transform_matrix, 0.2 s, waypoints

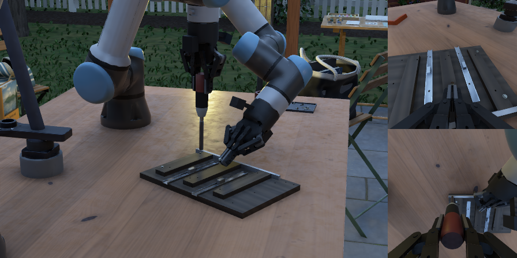R 350 178 959, 0 0 -100, 87 -50 0, 31. L 436 90 808, -50 -58 -64, -76 65 0, 2. Camera 687 -1263 1324, -23 92 -31, 97 24 0
right matrix: 0.495 0.869 -0.003 0.350 0.869 -0.495 -0.001 0.178 -0.002 -0.002 -1.000 0.959; gripper: 0.031
left matrix: -0.415 -0.762 -0.497 0.436 -0.491 0.648 -0.583 0.090 0.766 0.002 -0.643 0.808; gripper: 0.002

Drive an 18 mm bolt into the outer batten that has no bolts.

right matrix: 0.495 0.869 -0.004 0.350 0.869 -0.495 -0.001 0.177 -0.003 -0.003 -1.000 0.977; gripper: 0.010
left matrix: -0.418 -0.761 -0.496 0.436 -0.495 0.648 -0.578 0.090 0.762 0.004 -0.648 0.805; gripper: 0.000
